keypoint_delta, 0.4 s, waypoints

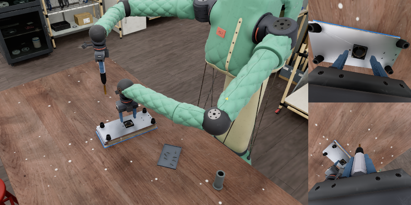R -289 764 1269, -1 100 -1, -6 1 100, 29. L -145 976 1095, 0 100 0, 90 0 43, 66. Base. Camera 1061, 0 62 78, 100 0 0

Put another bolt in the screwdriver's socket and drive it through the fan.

R500499500499500510501500490 L498530494501499502502501501 B500500500
